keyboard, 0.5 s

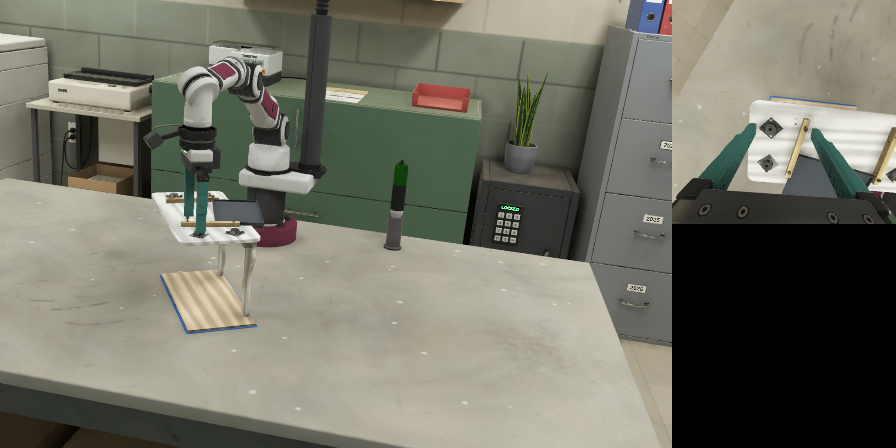R -225 451 1305, 0 100 1, -41 -1 91, 80. Camera 669, 3 32 95, 100 -9 0

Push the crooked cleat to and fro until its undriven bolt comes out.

> f12
